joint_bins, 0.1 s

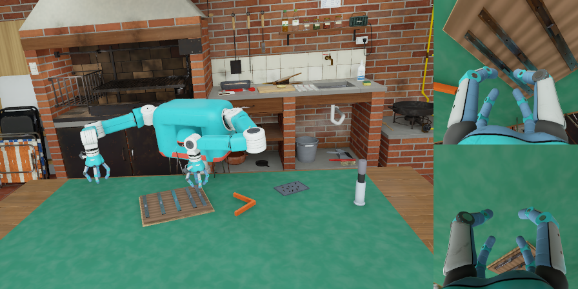R joints 69 57 -51 92 84 -100 -84, 512 -288 887, -1 1 -100, -65 76 1, 60, tips 0 -37 123, 37 0 123, 0 37 123, -37 0 123. L joints 76 56 -72 129 -96 88 39, 343 177 840, -1 1 -100, 66 -75 -2, 40, tips 0 27 123, 26 0 123, 0 -27 123, -27 0 123. Torso joints 359. Base. Camera 1595 907 1543, -85 -42 -33, -42 91 -7

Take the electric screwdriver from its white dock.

128 128 128 128 128 128 128 122 128 128 128 128 128 128 128 128 128 128 128 128 129 128 129 128 129 129 128 80 128 128 128 128 128 128 128 128 128 128 128 128 128 128 128 128
